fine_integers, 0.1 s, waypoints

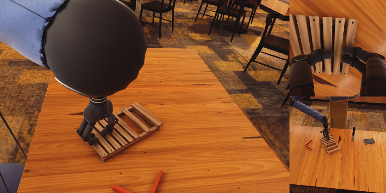R 500 -353 36, 0 0 -100, -98 -20 0, 23, tips 0 -24 159, 15 22 160, -15 22 160. Base. Camera 274 -962 708, 46 67 -58, 86 -50 10
49961,-35291,3625,-24330,19847,46,2313,0,-2354,15874,1517,2240,16050,-1517,2178,16020,0,0,0

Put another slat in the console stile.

50001,-35311,4237,-24427,19805,25,2798,0,-2642,15864,1517,2439,16050,-1517,2478,16020,4,0,4
